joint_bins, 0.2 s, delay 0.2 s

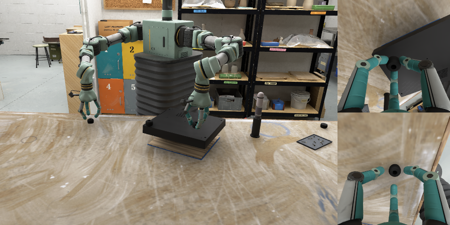R joints 81 11 -104 64 -116 85 21, 580 -58 46, 0 0 -100, -99 -17 0, 50, tips 0 -33 147, 29 17 146, -28 17 147. L joints 93 71 -104 69 -109 96 -103, 464 577 157, 0 -10 -100, 34 -94 9, 28, tips 0 22 147, 20 -11 146, -20 -10 146. Torso joints 376. Base. Camera 1341 1207 641, -69 -62 -38, -67 74 1

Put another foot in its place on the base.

128 128 128 128 128 128 128 91 128 128 128 128 128 128 128 128 128 124 127 129 125 130 124 130 24 128 128 128 128 128 128 128 128 128 128 128 128 128
